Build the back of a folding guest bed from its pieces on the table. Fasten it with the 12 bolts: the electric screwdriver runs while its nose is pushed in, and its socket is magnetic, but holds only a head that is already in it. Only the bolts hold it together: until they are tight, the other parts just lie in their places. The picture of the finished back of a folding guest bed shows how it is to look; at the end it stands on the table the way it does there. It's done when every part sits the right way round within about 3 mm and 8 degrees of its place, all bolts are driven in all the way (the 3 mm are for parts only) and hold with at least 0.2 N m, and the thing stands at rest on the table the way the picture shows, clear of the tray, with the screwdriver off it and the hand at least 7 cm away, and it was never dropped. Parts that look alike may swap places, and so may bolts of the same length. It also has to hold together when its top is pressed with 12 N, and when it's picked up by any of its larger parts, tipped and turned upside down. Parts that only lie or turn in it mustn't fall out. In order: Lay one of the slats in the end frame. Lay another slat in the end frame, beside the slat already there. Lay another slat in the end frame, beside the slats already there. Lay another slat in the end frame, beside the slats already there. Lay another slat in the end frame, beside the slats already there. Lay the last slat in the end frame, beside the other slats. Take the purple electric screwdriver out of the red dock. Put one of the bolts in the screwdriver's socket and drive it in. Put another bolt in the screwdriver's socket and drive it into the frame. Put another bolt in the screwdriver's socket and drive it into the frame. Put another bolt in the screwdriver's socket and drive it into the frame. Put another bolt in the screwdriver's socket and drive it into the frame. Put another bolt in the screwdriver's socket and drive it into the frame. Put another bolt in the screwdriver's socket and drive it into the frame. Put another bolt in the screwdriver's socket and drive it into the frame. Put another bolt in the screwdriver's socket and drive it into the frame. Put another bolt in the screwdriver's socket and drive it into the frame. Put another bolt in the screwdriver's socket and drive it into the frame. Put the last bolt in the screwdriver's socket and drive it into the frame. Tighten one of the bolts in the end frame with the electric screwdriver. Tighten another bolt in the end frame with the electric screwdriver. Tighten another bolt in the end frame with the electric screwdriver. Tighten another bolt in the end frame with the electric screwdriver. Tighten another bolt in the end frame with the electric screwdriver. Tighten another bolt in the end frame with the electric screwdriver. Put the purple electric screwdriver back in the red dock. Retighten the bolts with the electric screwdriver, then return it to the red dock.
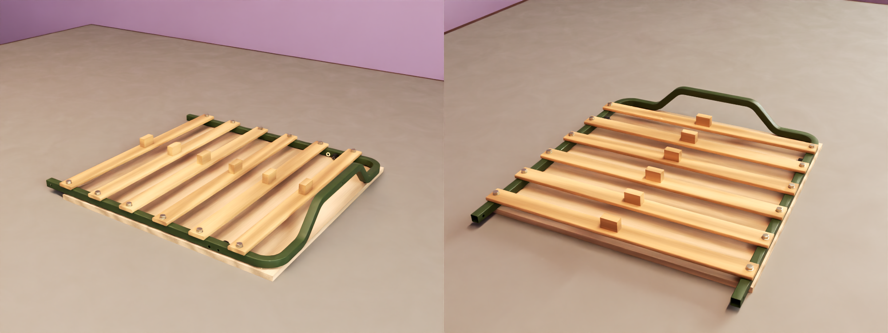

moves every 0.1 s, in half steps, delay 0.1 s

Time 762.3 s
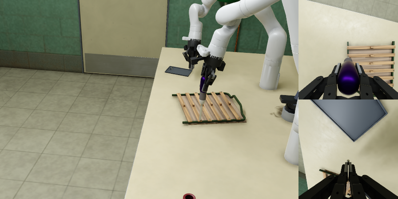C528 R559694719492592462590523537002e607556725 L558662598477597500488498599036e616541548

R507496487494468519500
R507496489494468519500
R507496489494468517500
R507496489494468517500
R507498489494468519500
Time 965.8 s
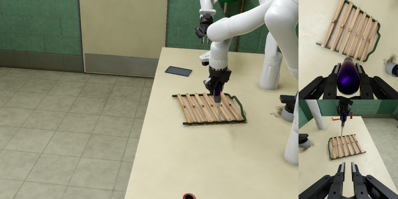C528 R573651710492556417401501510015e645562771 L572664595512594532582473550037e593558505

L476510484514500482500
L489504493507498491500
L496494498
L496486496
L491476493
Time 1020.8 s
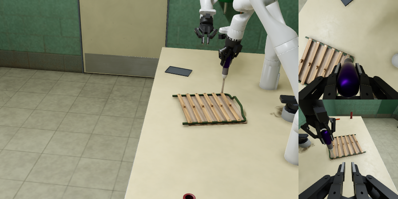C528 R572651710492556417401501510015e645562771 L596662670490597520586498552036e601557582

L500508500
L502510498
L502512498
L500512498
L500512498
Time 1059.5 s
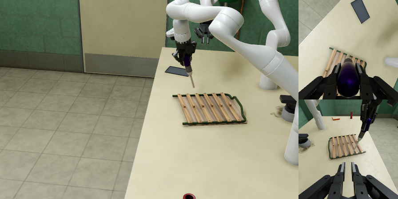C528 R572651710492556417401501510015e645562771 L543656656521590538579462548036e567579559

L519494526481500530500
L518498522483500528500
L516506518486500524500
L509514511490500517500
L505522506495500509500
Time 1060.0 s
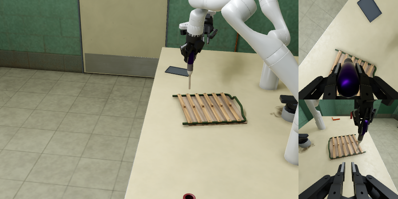C528 R572651710492556417401501510015e645562771 L548656663496597523585491552036e579570572

L502518502
L502510498
hold
L500498500
hold
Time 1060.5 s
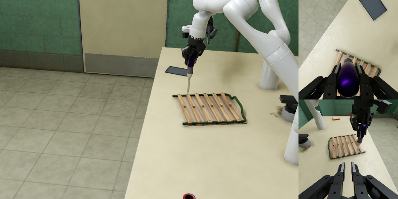C528 R572651710492556417401501510015e645562771 L549660664490598520585498552036e580570575

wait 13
L498500498
L498502498
L498506498
L500506500
L500506500
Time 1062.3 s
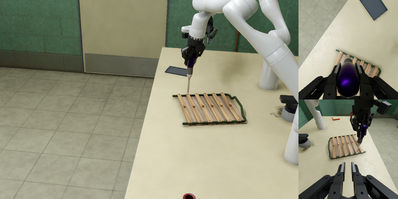C528 R572651710492556417401501510015e645562771 L549661664490598520585498552036e580570575

L502504500
L502502500
L500500500
L500502502
hold
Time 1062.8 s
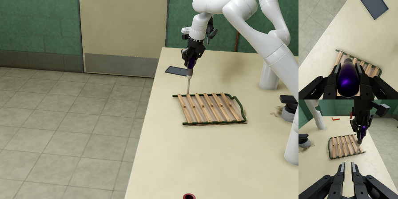C528 R572651710492556417401501510015e645562771 L549662664490598520585498552036e580570575

L502504500
L502506500
L502510498
L500512498
L502512498
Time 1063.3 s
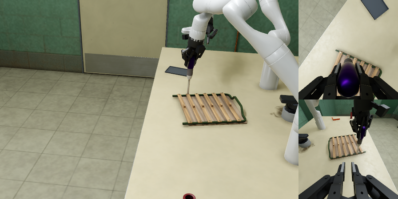C528 R572651710492556417401501510015e645562771 L549663664490597520585498552036e580570575

L502512498
L502514498
L502514496
hold
hold
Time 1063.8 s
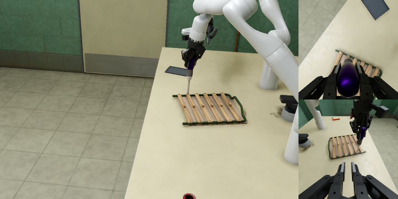C528 R572651710492556417401501510015e645562771 L549663664490597520585498553036e580570575

L502512498
hold
L502510498
L500506498
L500502500
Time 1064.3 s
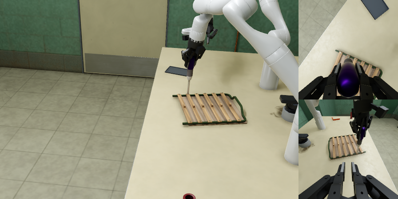C528 R572651710492556417401501510015e645562771 L549663664490597520585498552036e580570574

L500500500
L500502500
hold
hold
hold
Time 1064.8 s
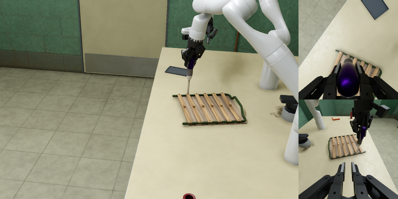C528 R572651710492556417401501510015e645562771 L549663664490597520585498552036e580571575

hold
hold
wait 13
L496502496502500498500
L489502493505500493500
L472504483512500483500
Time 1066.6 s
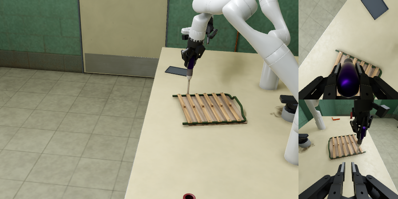C528 R572651710492556417401501510015e645562771 L549663664490597520585498552036e579571574

L457504474517500474500
L451508471521500470500
L453510473519500470500
L455514475517500472500
L459514476517500474500
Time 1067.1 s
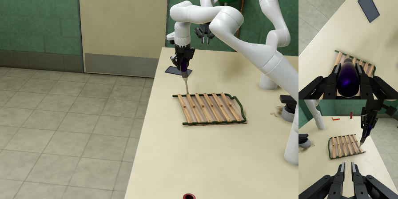C528 R573651710492556417401501510015e645562771 L539664657514593534582470549036e565583562

L472510483512498483500
L485504492507500491500
L494494499502500498500
L494484497
L491474495
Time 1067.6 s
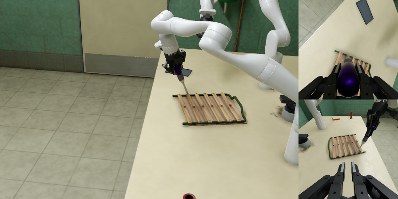C528 R572651710492556417401501510015e645562771 L533667653527586543576453545036e558594557

L487466493
L492458497500500502500
L502454504496500504500e511482511
L509464513491500513500
L514482519486500522500
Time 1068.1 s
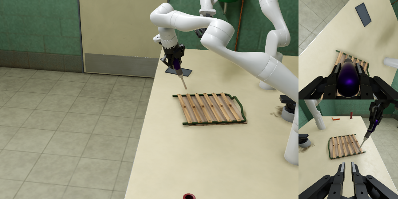C528 R572651710492556417401501510015e645562771 L530659652526586543576454546036e559591558

L519494524483500528500
L519498528481500530500
L519496528481500530500
L517498524483500528500
L514504519487500526500
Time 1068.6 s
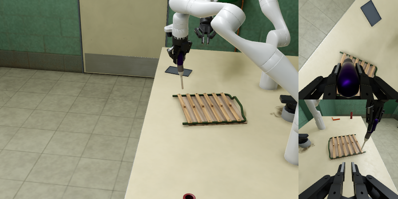C528 R572651710492556417401501510015e645562771 L535656659506595530584479551036e570578569

L509512513488500519500
L505520506
L502520502498500504500
L500512498
L502502500
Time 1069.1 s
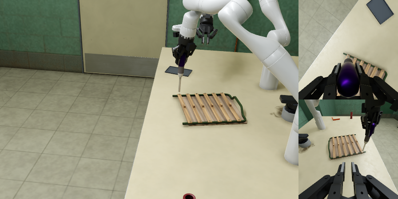C528 R572651710492556417401501510015e645562771 L537660662489597520585499552036e576574575

hold
hold
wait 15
L500500500
hold
L502504498
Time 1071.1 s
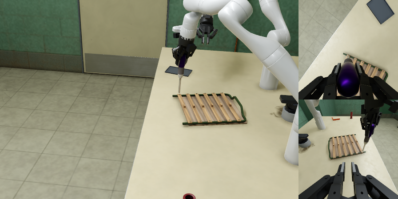C528 R572651710492556417401501510015e645562771 L538660662489597520585499552036e576574575

L502506498
L500504498
L498502500
hold
hold
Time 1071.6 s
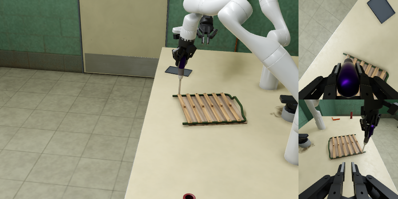C528 R572651710492556417401501510015e645562771 L538662662489597520585499552036e576575575

L502502500
L502502500
L502504500
L502506500
L502508498
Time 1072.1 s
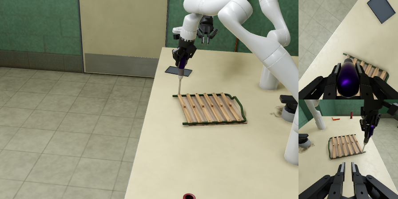C528 R572651710492556417401501510015e645562771 L538662662489597520585499552036e576574575

L502510498
L502512498
L502514496
L502516496
L502516496
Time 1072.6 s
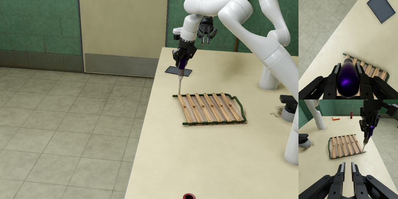C528 R572651710492556417401501510015e645562771 L538663662489597521586499552036e576574574

hold
L498516500
hold
hold
L494512497
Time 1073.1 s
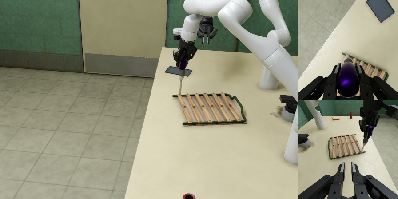C528 R572651710492556417401501510015e645562771 L539663662490597520586498552036e576575574

L496508500
L502502502
L498502498
L496502500
hold
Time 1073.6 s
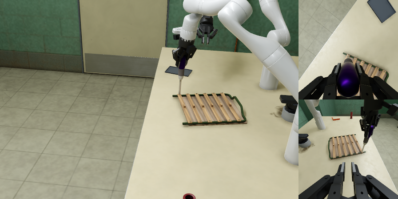C528 R572651710492556417401501510015e645562771 L538662662490597520585498552036e576575575

hold
L500504500
hold
hold
hold
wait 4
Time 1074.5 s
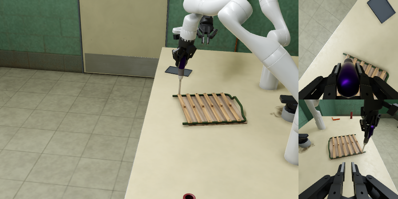C528 R572651710492556417401501510015e645562771 L538662662489597520585499552036e576575575

hold
hold
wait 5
L500506500
L500510500
L502512498
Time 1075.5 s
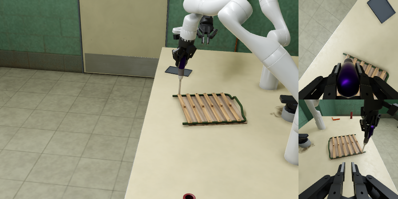C528 R572651710492556417401501510015e645562771 L538662662489597520585499552036e576575575

L502512498
L502510498
L502514498
L502512498
hold
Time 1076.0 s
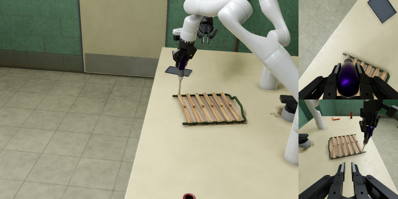C528 R572651710492556417401501510015e645562771 L538663662489597521585499553036e576574574

hold
hold
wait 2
L500508500
L500504500
L500500500
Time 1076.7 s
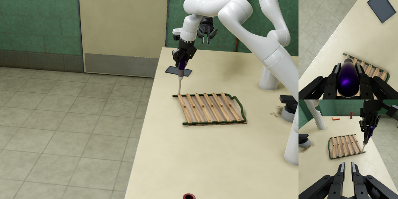C528 R572651710492556417401501510015e645562771 L538663662489597520585499552036e576574574

L500498500
hold
hold
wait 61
L498500500
L494500497502500496500
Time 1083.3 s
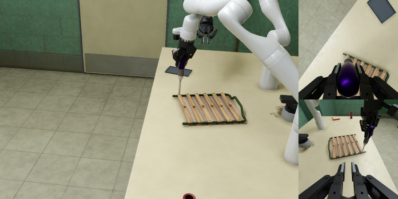C528 R572651710492556417401501510015e645562771 L538663662489597520585499552036e576574575

L483500492507500491500
L468500479512500481500
L455502471517500472500
L450506467521500470500
L451508471519500470500
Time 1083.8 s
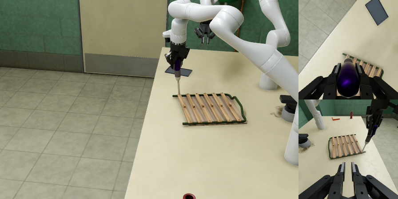C528 R572651710492556417401501510015e645562771 L530663658506595531584478550036e568581568

L455510475517500472500
L461512478516498476500
L472510485512498485500
L487504493507500491500
L496494498
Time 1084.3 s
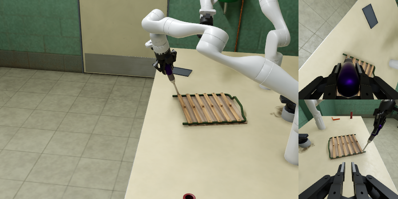C528 R572651710492556417401501510015e645562771 L521667652525587542576455546036e556599563

L494484499
L487474493500500500500
L489468491
L495460487
L501454474
